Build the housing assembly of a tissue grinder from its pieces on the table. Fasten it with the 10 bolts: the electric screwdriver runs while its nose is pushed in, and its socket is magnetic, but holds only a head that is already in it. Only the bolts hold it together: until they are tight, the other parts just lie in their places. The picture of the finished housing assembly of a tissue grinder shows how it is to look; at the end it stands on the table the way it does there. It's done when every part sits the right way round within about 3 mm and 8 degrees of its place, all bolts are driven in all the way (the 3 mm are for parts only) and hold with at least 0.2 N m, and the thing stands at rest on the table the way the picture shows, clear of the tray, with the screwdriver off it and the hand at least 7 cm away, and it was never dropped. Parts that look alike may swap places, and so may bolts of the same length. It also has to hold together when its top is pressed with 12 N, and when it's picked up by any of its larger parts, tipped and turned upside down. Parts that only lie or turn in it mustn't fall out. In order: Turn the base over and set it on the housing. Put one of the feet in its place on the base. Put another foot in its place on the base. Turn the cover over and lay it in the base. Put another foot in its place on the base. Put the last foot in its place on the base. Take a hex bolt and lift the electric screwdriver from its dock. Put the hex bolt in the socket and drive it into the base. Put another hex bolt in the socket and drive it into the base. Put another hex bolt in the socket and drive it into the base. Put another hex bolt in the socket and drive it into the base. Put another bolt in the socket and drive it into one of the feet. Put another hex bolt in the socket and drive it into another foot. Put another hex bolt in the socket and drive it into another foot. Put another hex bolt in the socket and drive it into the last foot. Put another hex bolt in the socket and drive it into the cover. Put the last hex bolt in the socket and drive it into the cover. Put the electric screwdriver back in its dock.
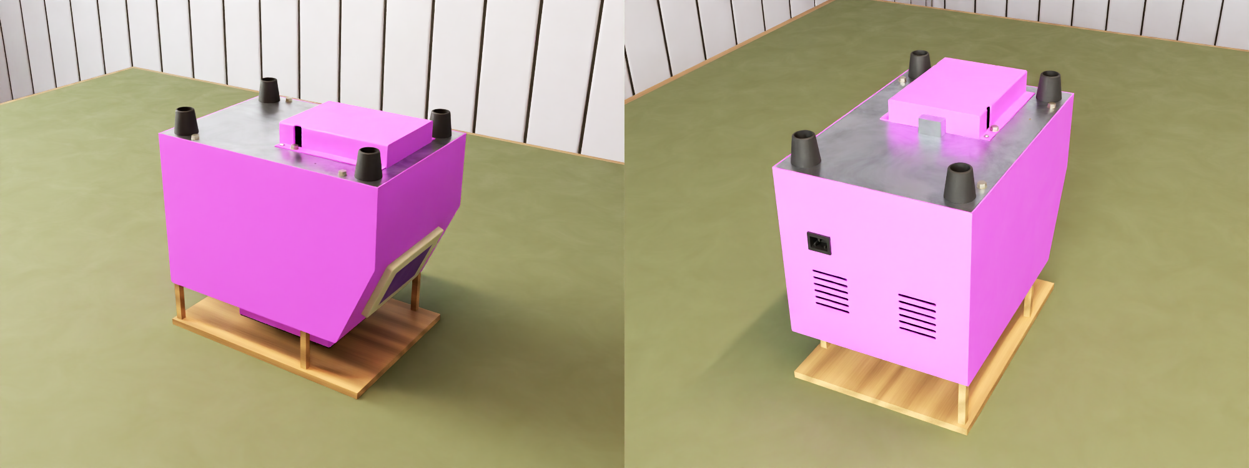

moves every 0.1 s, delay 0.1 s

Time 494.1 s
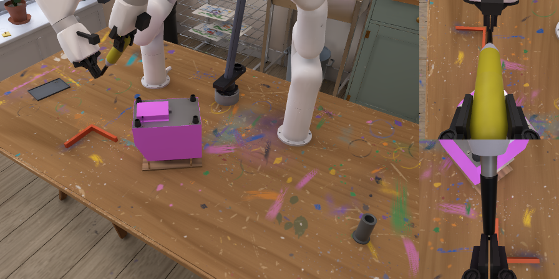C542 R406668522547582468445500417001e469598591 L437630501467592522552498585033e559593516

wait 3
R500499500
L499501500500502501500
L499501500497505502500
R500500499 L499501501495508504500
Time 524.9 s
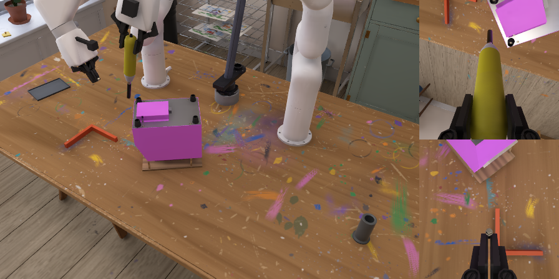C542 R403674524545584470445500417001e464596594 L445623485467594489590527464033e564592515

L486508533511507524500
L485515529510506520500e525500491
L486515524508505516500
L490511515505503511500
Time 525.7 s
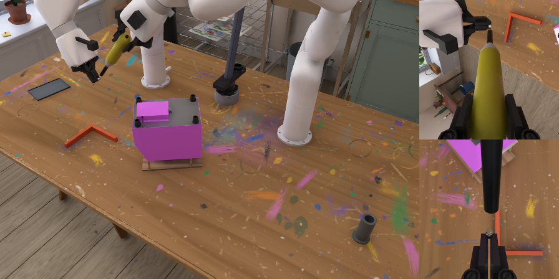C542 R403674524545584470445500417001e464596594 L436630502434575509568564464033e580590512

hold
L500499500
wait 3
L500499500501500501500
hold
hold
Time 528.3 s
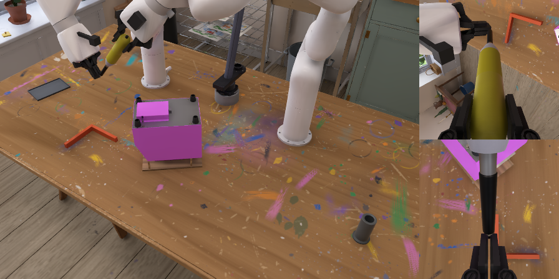C542 R406668522545584470445500417001e468597594 L436629501434574510567565464033e580590511

R501497498
R501498498
R502498499
R503499499
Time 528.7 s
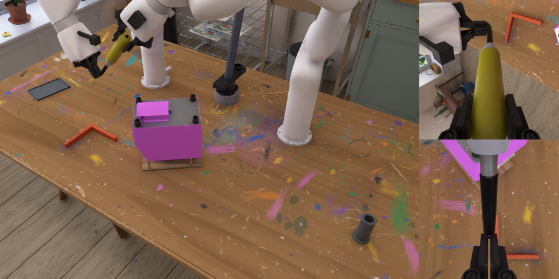C542 R406668522545584470445500417001e468597594 L436629501434574510567565464033e580590511

hold
R502500498 L499502502503497499500
R502500498500499500500 L499502502505493497500
R502499499500499501500 L499502503508489496500
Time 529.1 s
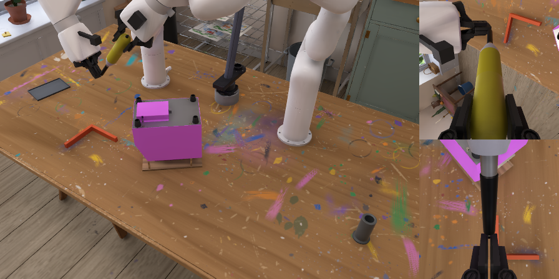C542 R407668521545585470444500417001e468597594 L436629501435575510570564468033e580590512

R502498499501500502500 L498501503510487495500
R502498499501500502500 L498501502511485494500
R502499499501500501500 L498501502510485494500
R501499499501499501500 L498502503511484495500
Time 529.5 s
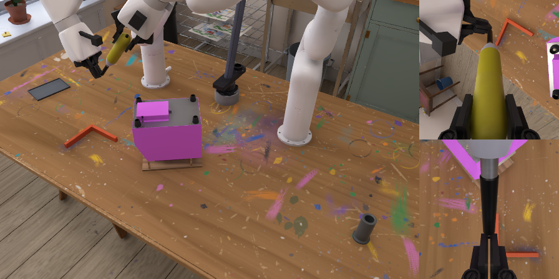C542 R407667521542586472445500417001e470598594 L437629501441580507580560490033e577590513

R501499499501499502500 L499502501511485495500
R502498498501500502500 L499501502510485494500
R502498498501500502500 L498502502511484494500
R501499499501499502500 L498503502511484494500
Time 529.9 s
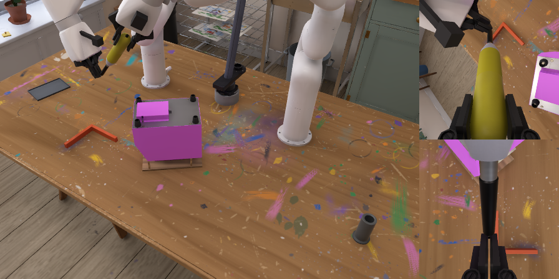C542 R407667521539588473444500417001e471598594 L437629501447584507584552516033e574590514

R501499499502499502500 L499502502511484494500
R501498500502500502500e506504497 L499502502510485494500
R501498500502500503500 L499501500511485494500
R501499500502500503500 L499501500511485494500
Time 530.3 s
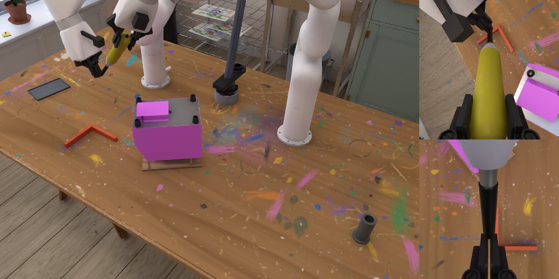C542 R406667521536590476444500417001e472599594 L437629501453588509582539542033e570591515

R501498499502499503500 L499501501510484494500
L499500501510484494500
R501499499501500501500 L499501501511484494500
L499502501511484494500
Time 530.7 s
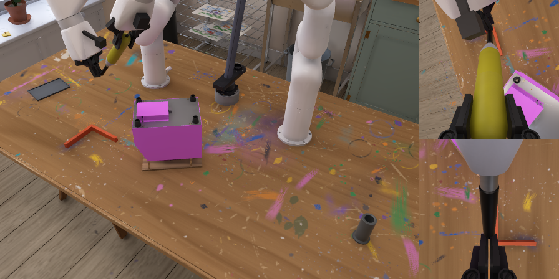C542 R407667521533592478445500416001e475600593 L437629501460591513574524563033e565591516

R501499500 L499501502510485494500
L499500502510485494500
L499501501510485494500
L498501501508488495500
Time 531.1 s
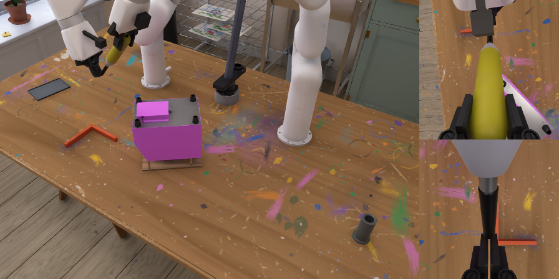C542 R407667521532592479445500417001e475601593 L437629502466592519558505582033e560592516

L498501501505493498500
L499501501503496499500
L499501500
hold
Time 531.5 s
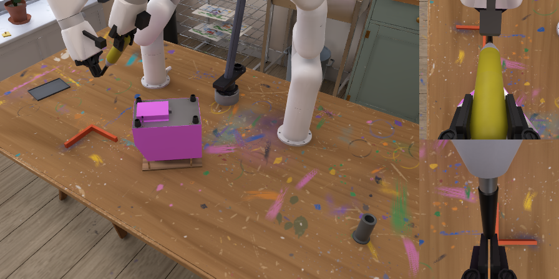C542 R407667522532592479445500417001e475601593 L437629502468592521552499585033e558593516

hold
L499501501
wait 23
R501500499500500500514
R501500499500500500504
R501501500
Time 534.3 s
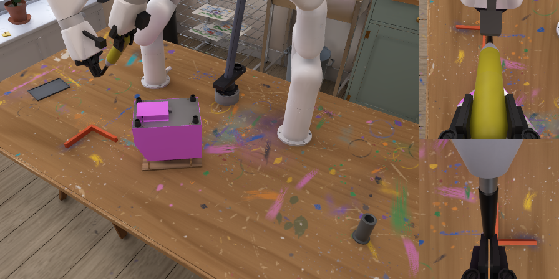C542 R406667521532592479444500417001e475601593 L437629502468592521552499585033e558593516

R499502502 L501498500
R497504503 L502496498
R495507503 L503493496
R492509506500499501500 L505490496500500500500
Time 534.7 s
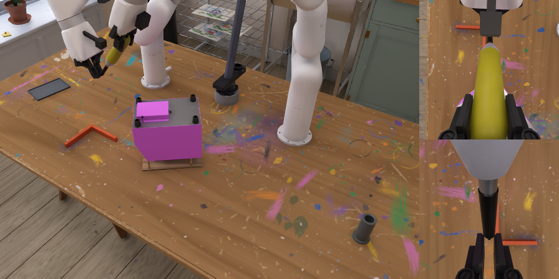C542 R406667522532592479445500417010e475601593 L437629502467592521552499585033e559593516

R487509510500496503500 L509486496497502499500
R483505514501492506540e498500497 L513484497494505497500
R481496517502488510540 L515483499490508495500
R481484518504483514540 L518482501487510493500
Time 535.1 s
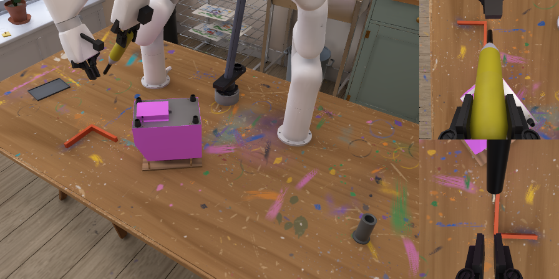C542 R401671526530593481449498414011e473600593 L440625500470594518555502584033e559593516

R480472519505479517540e510505502 L520484502484512490500
R484465517506477517532 L522488503483514488500
R489465514506479515500 L523494505483515486500
R494471512506484512500e510505504 L522500507483516485500
